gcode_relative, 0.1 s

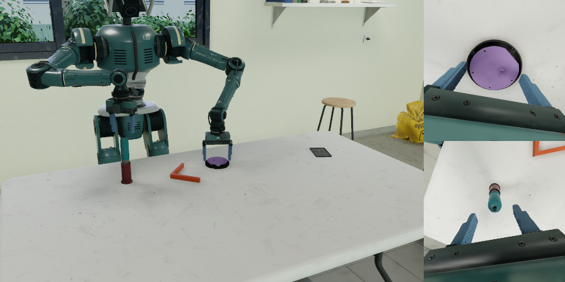R 422 -136 990, 0 0 -100, 64 77 0, 70. L 404 292 793, -1 1 -100, -37 -93 0, 104. Base. Camera 1933 -463 1491, -85 40 -34, 42 91 1

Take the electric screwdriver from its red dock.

T2 G91 G1 X0.2 Y-0.1 Z8.7
